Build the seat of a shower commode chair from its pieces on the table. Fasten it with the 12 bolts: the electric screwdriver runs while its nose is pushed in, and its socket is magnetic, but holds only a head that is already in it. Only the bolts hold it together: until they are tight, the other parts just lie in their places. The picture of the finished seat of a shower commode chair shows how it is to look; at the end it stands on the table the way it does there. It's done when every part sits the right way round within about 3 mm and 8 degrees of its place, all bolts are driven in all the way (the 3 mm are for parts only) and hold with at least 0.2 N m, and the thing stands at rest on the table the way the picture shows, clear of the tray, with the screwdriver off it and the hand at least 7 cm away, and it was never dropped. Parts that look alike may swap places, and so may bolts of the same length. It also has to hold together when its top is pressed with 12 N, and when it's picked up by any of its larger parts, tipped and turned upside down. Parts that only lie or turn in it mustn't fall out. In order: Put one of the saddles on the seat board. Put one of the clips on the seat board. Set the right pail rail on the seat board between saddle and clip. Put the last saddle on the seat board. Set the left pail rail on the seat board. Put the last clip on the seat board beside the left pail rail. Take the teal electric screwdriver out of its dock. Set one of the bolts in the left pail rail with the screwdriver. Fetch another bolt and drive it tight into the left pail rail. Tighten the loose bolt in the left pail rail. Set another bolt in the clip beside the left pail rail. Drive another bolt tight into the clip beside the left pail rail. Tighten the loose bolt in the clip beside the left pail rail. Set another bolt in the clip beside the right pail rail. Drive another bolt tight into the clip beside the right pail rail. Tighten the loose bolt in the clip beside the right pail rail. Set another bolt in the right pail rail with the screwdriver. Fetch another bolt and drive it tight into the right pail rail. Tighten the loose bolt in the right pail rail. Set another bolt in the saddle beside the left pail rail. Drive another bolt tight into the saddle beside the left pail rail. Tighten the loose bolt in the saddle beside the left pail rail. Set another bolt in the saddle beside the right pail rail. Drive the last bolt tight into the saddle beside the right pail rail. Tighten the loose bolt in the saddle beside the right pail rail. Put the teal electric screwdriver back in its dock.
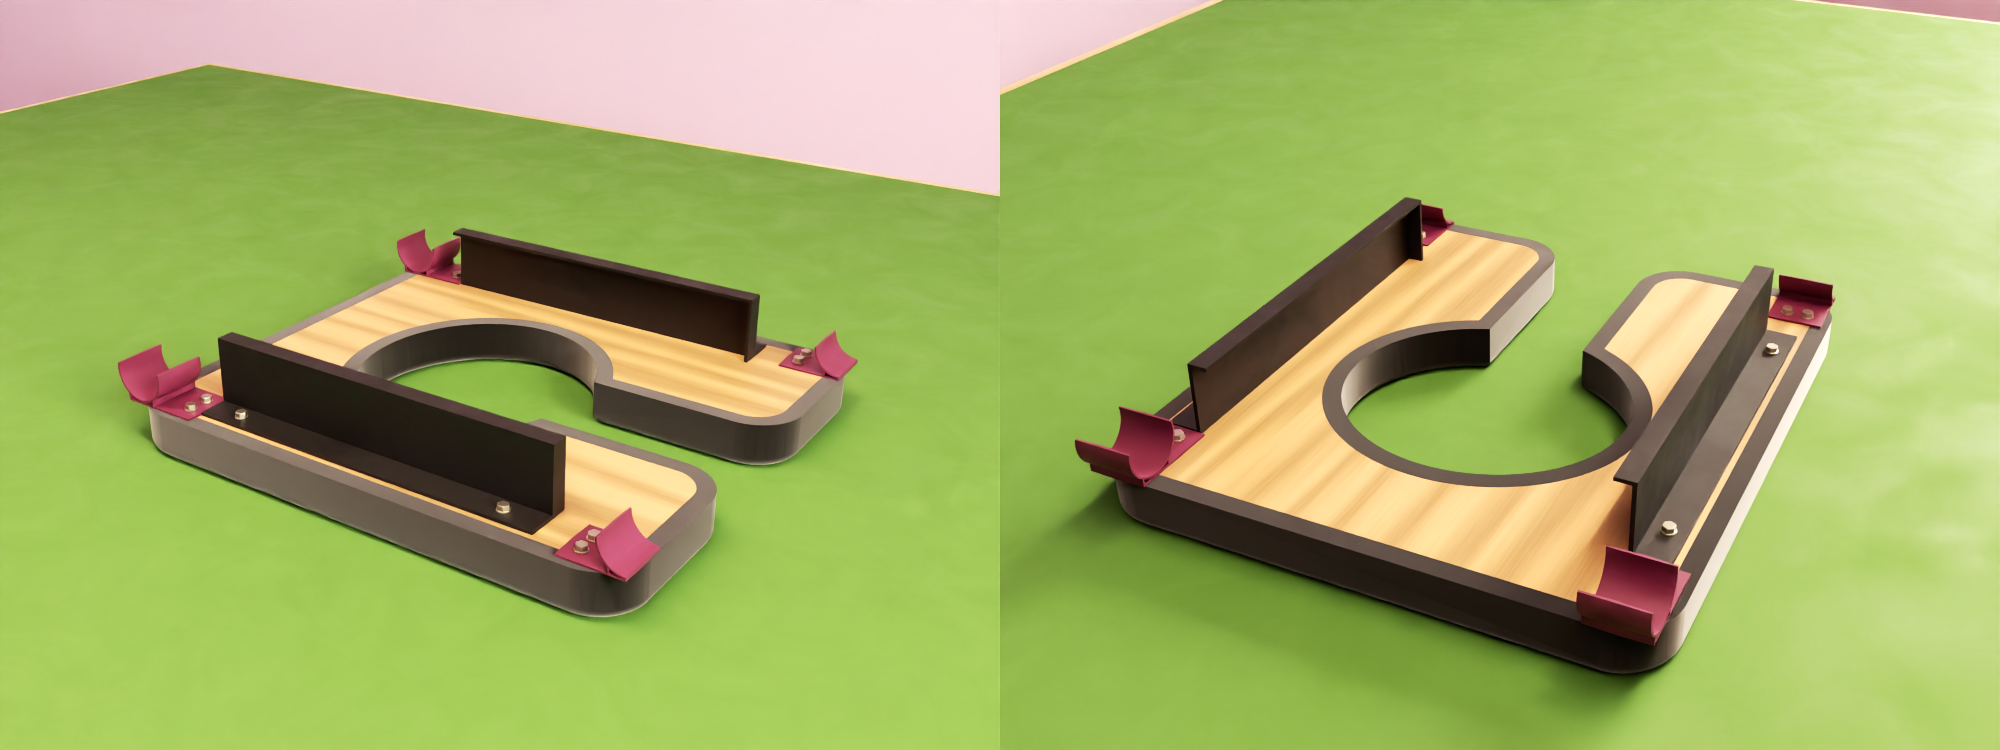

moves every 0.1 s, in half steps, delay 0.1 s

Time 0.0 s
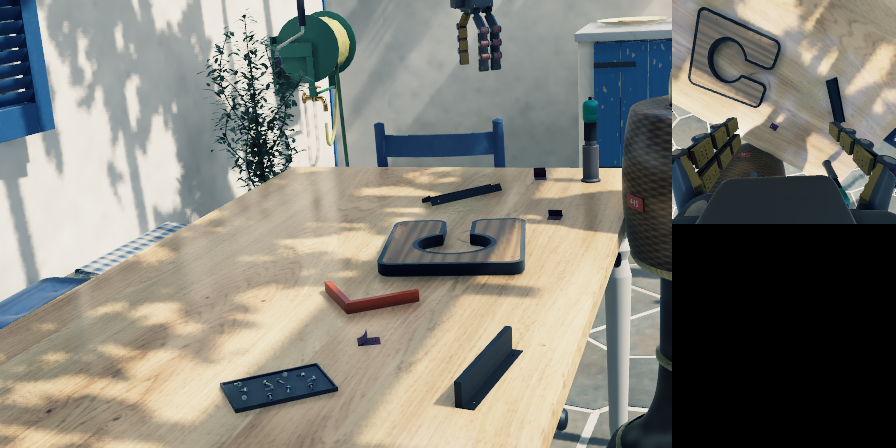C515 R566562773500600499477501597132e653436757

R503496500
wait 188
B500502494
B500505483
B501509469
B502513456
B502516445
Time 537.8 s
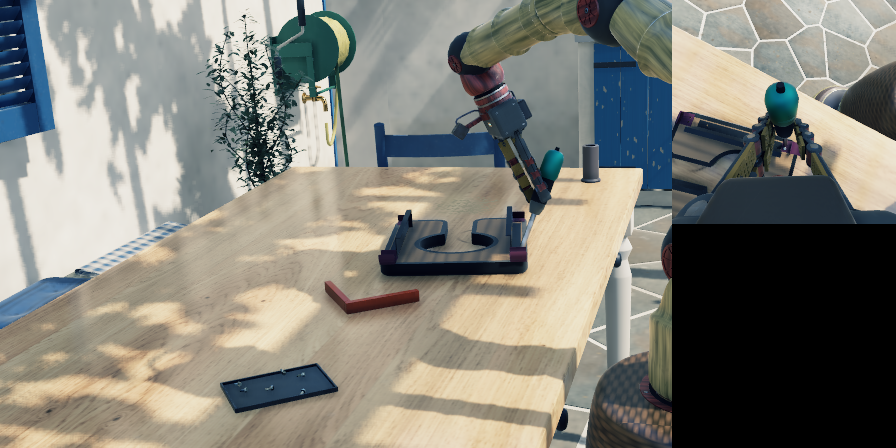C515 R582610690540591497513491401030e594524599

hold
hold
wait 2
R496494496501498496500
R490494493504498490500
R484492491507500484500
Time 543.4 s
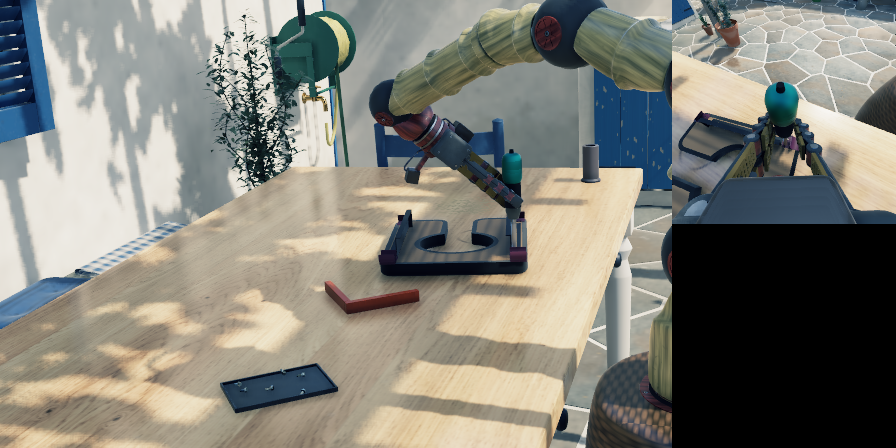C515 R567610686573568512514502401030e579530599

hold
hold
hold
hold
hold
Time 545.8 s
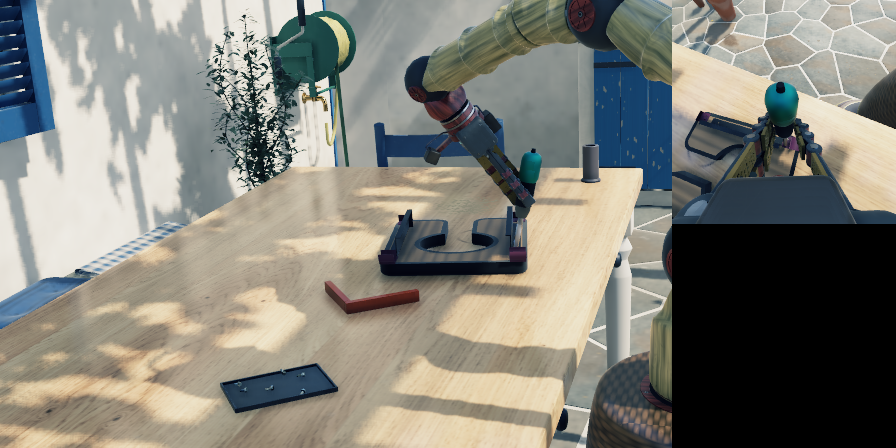C515 R574610685555582515513509401030e589524592

R528500491505500527500
R521496492504500520500
R511492497500500511500
R506488497
R501488499
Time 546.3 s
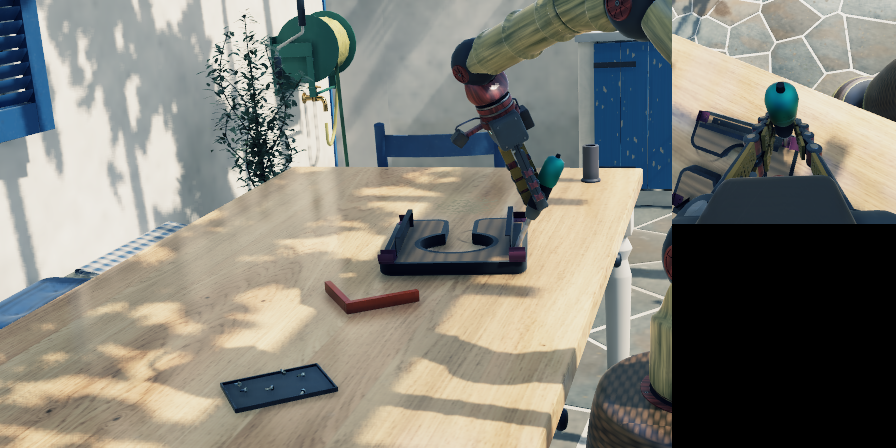C515 R580610684538591517511514402030e599521582

hold
hold
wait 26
R500492497
R503486497
R503474497
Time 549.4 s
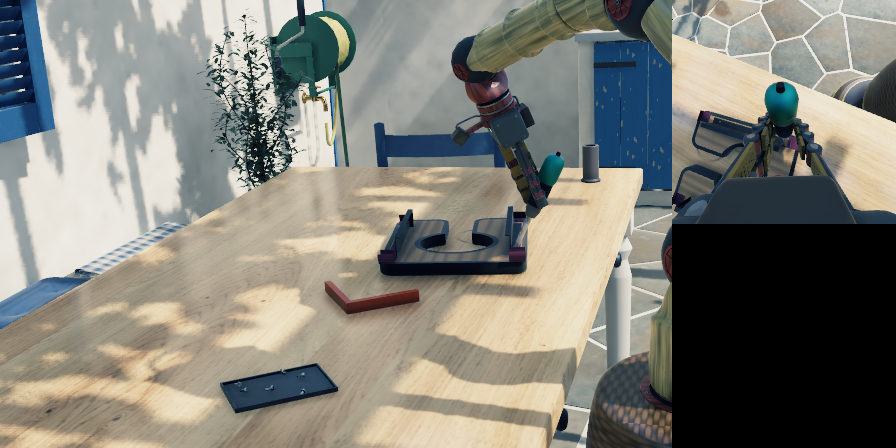C515 R580609684538591517511514402030e599520582

R500458494500498500500
R491444489500494497500
R478438480498488496500
R465442467498482493500
R450452451500478492500
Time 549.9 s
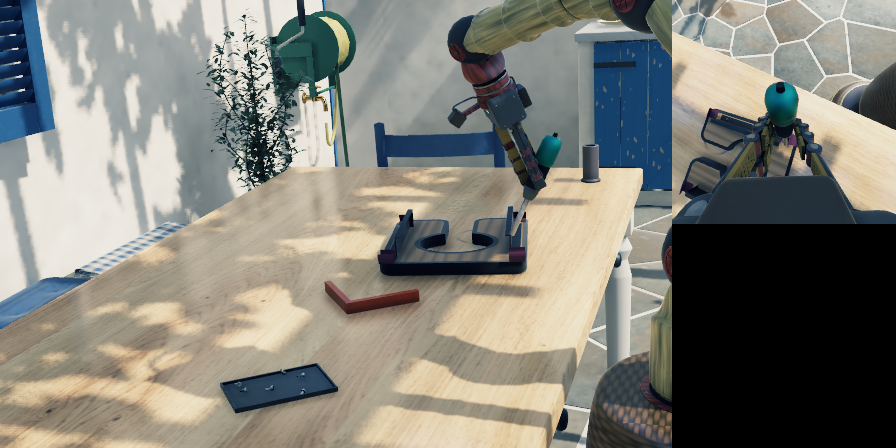C515 R578599682539590519516514402030e600518578

R441464437498476490500
R435472429497476492500
R432480426498478493500
R431486425498478493500e499502475
R432490423498478493500
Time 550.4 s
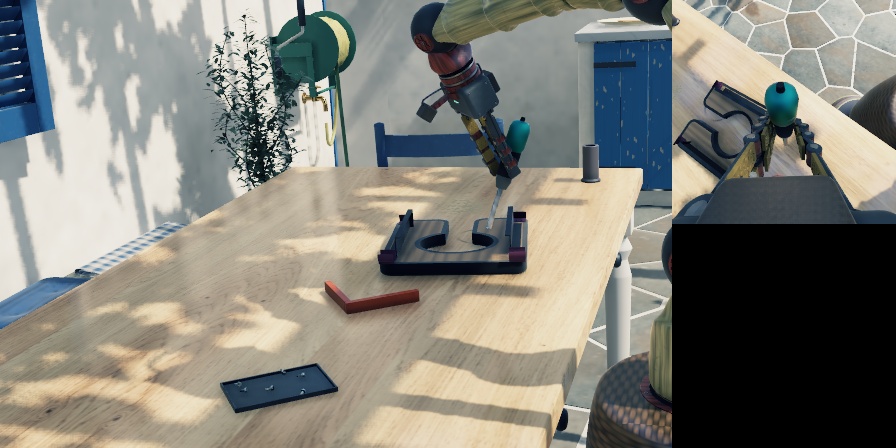C515 R562591666541587527537511408030e601515569

R434492424498480493500
R434496424500482494500
R431498425500482494500
R429500423500482494500
R432498423500482494500
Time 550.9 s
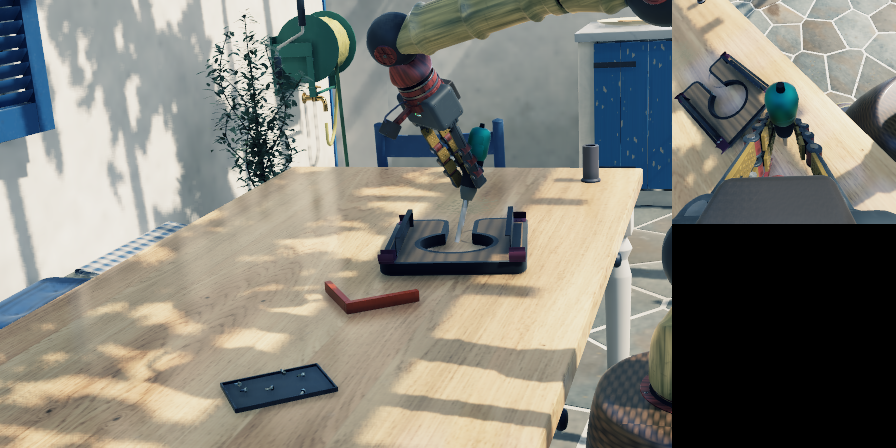C515 R543590646541584535554508417030e600515564

R436500422500482494500
R439500424500482494500
R438502426501482496500e473510494
R434502427501482496500
R435502426501482496500
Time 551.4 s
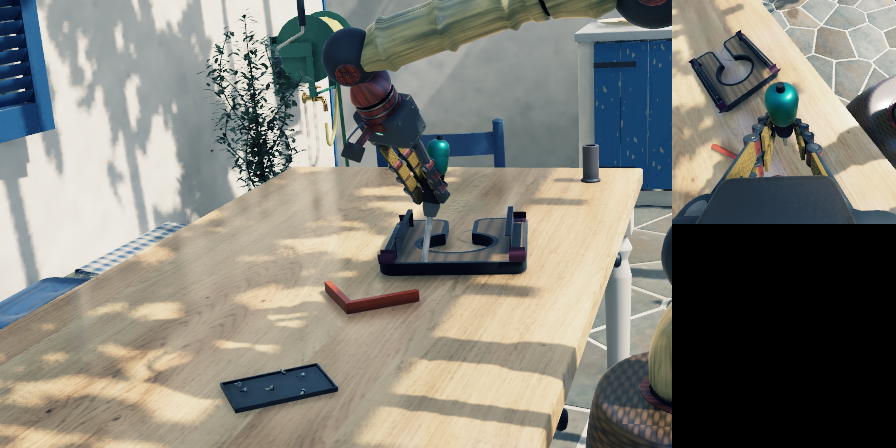C515 R524590624539581545570506429030e594516561

R434506424503482494500
R437508424503482494500
R439512424503482494500
R439512424503482497500
R441512423503482497500
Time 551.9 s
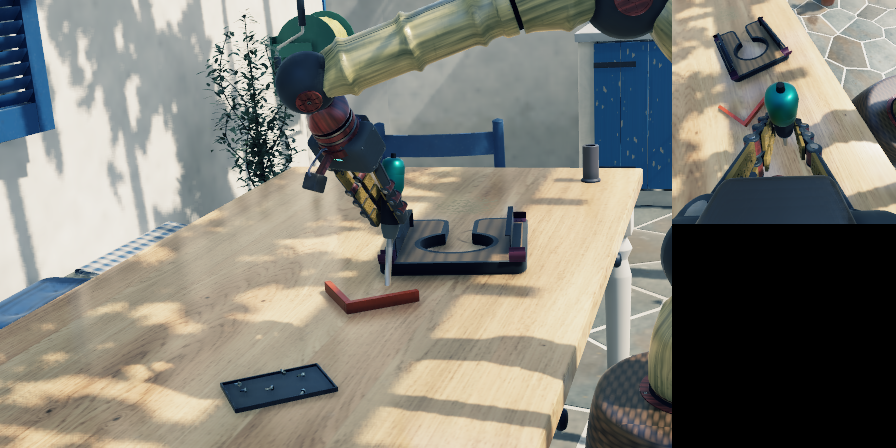C515 R508592606535577553580504440030e585517559

R439510424503482497500
R442514427504482496500
R441516428504480496500
R441516428504480496500e449528469
R444518428506480497500
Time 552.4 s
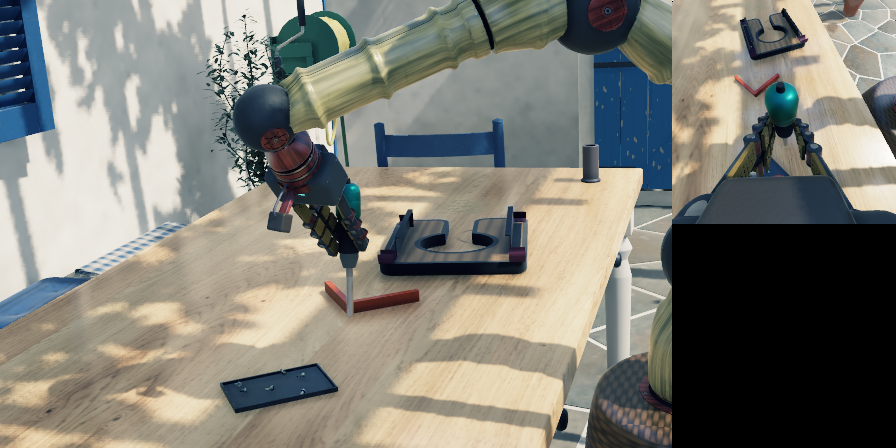C515 R492596586529574561589503455030e573521552

R447526428506478497500
R450532434506476497500
R457538443506478497500
R469540457504482498500
R481534474503486500500
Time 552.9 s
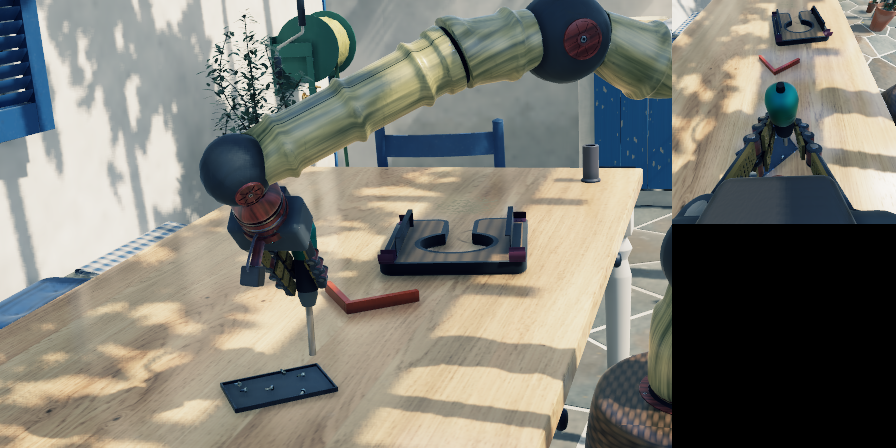C515 R476605566518569571597501475030e561528542

R492524488503492500500
R498514496
R500506500
hold
hold
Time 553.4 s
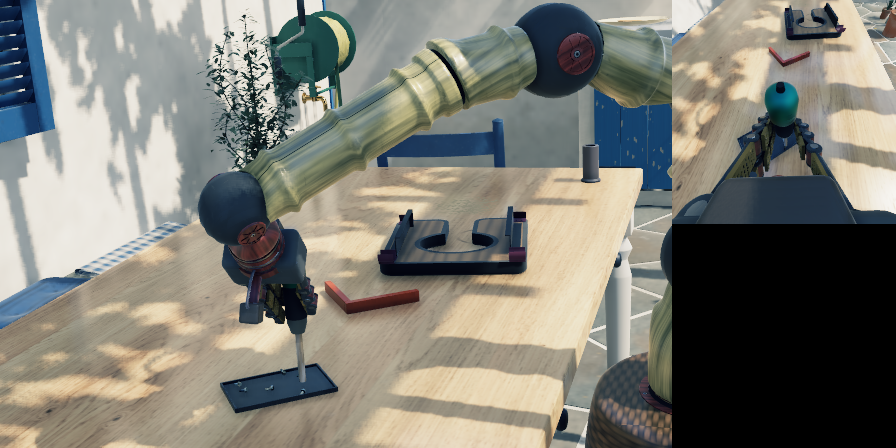C515 R474611564514567573598501480030e560530541

R503496500
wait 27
R501498501
R503504500
R503508500
R503510500
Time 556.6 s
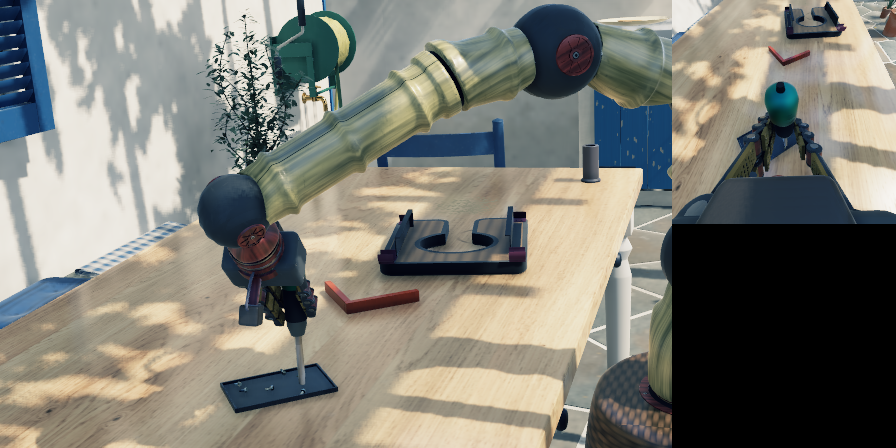C515 R474612564514567572598501480030e560531540

R503508500499500501500
R503506500499498501500
R503500503500488500500
R503500506500476500500
R505500510500466500500
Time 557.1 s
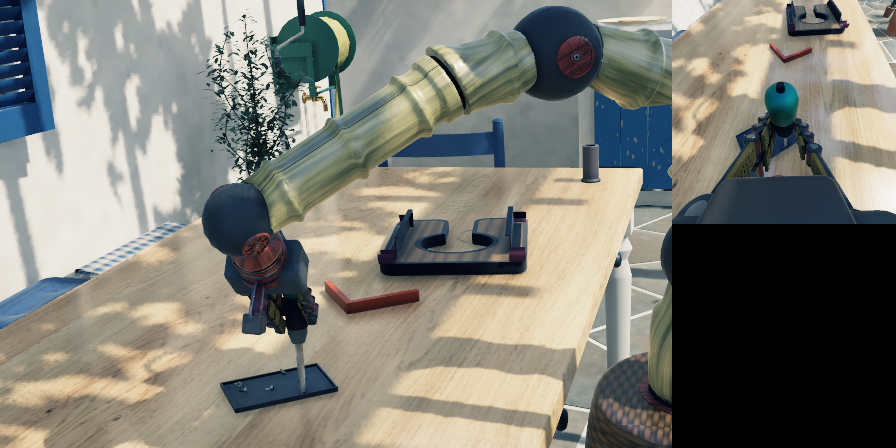C515 R474614563512568573599501483030e560531540

R506498514500458500500
R505498515499456499500
R505498515499458499500
R503500514500458500500
R502500513500458500500
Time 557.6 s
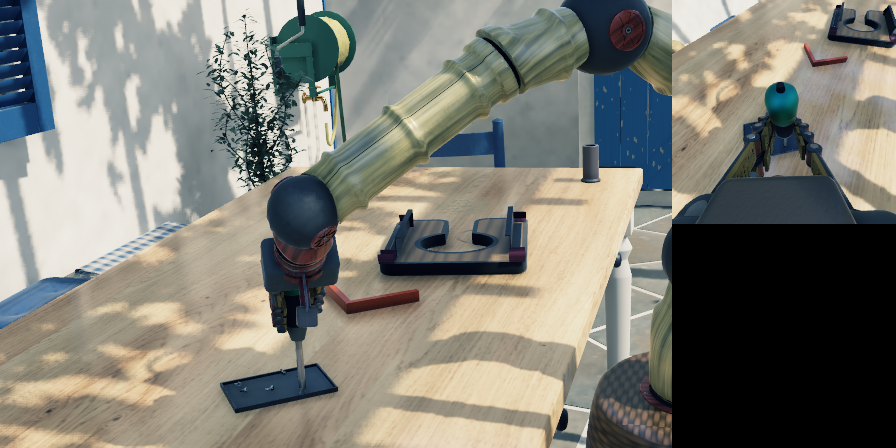C515 R474614566485568572598501519030e576525544

R503498514500458500500e562494522
R505498515500458500500
R505498515500458500500
R505498515500456500500
R505498513501464499500
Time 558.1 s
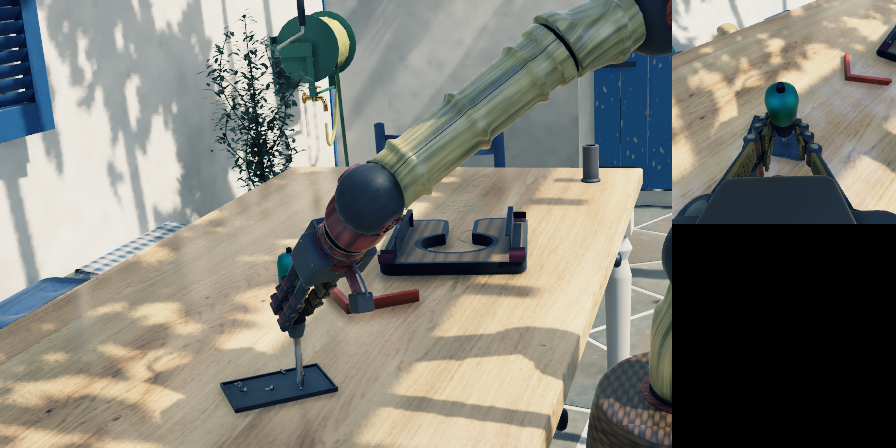C515 R474614570458568560583502555030e594522551

R505496510501478499500
R499490507500494497500
R496482507497504494500
R488480513490518488500e456494494
R481484523482534478500
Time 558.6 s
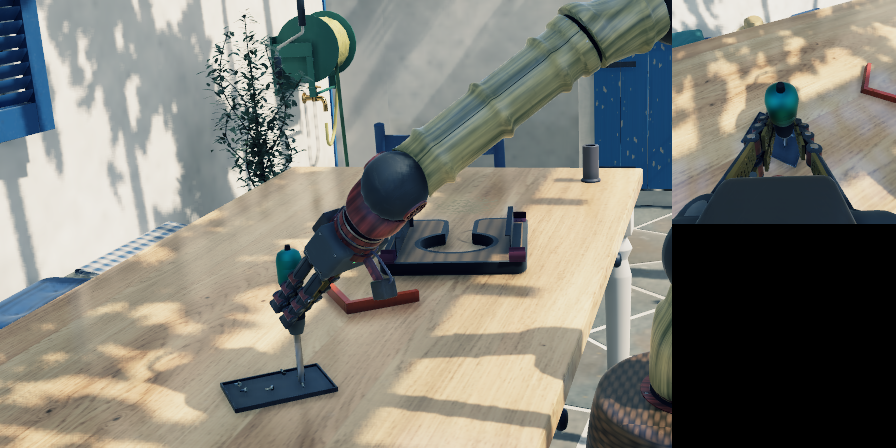C515 R474613572450569552573500569030e601520553

R473492535475542471500
R469500545468540467500
R472506553459536467500
R480512563449530472500
R488520566444524478500
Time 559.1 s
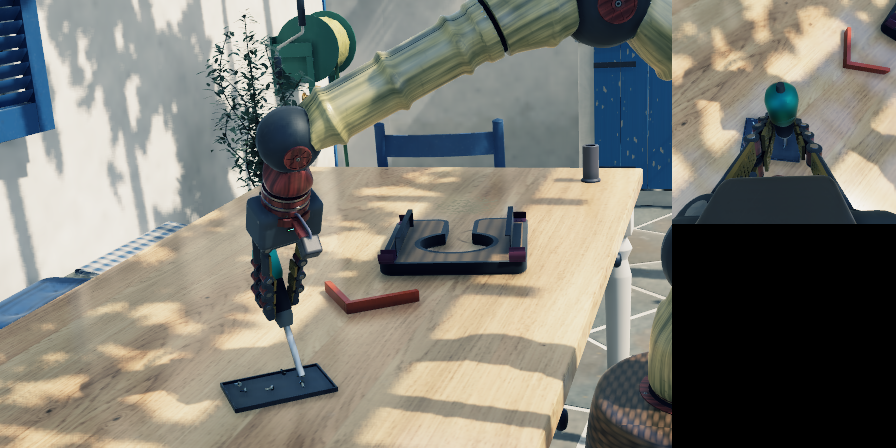C515 R467614581489590541590492542030e575519555

R497528565440520485500
R501530555443514491500
R503526544450508497500
R504516528468504503500
R505504513486502503500
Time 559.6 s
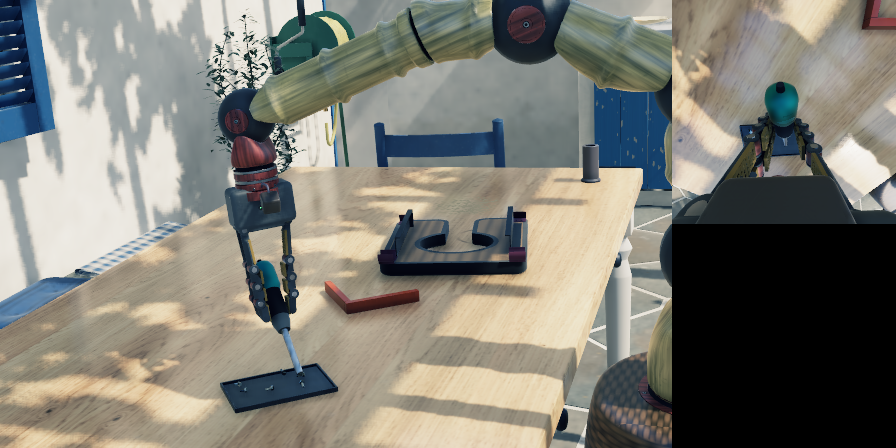C515 R465623597505599488595499531030e558525574

hold
hold
hold
hold
hold
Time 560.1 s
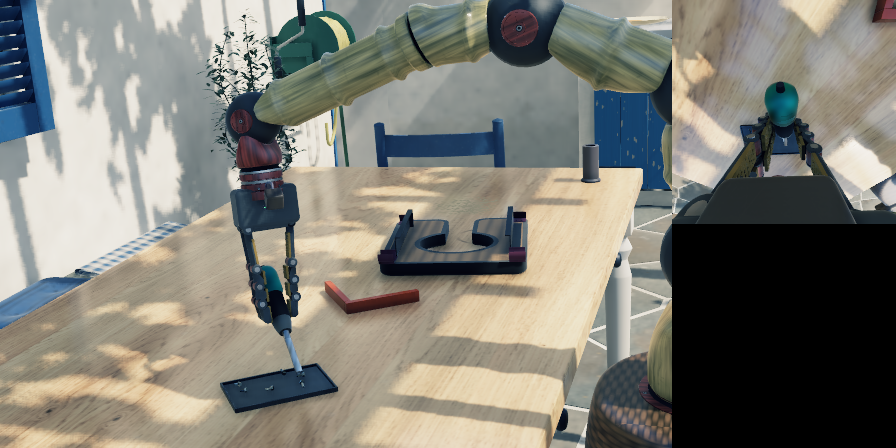C515 R465623597504599485595501531030e558525574

hold
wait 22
R504496501500504497500
R510498501503512494500
R517500499503520491500
R521498498504526490500
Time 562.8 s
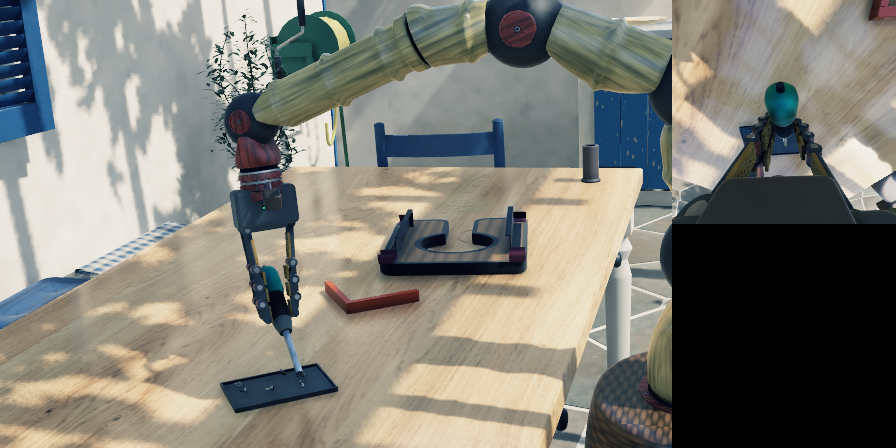C515 R466624598506599486596499527030e558525574

R517498499504526487500
R510500501502522486500
R506506500502516486500
R503504500502510489500
R503498497503506491500e477522504
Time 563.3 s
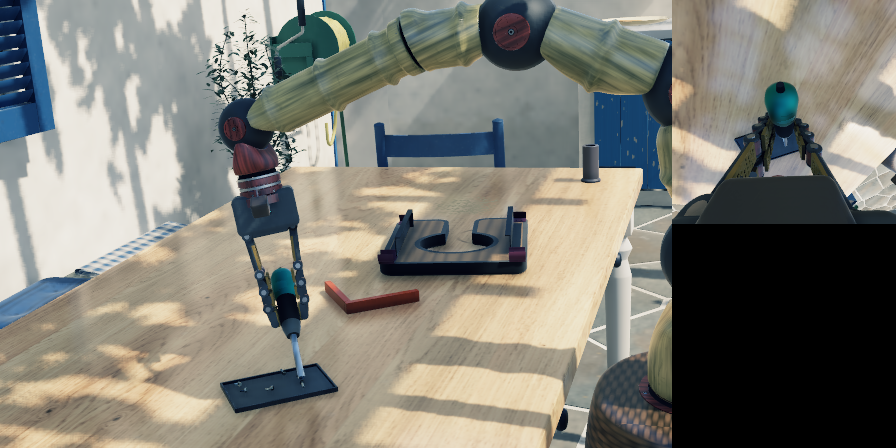C515 R469625597514598486599487506030e555526575

R504496496
R503496494
R503496494
hold
R503498497
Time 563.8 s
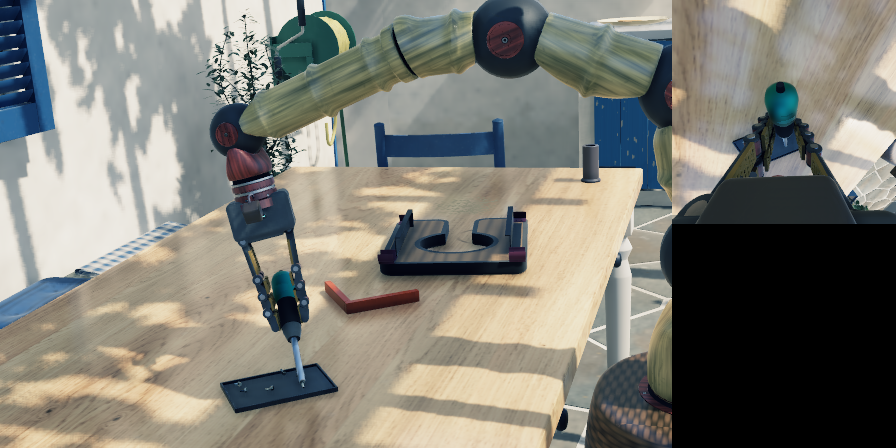C515 R469626596518598487598483504030e553528574

R504500496
R504500496499498504500
R506498497498494511500
R508498497498486523500
R510498495497480533500
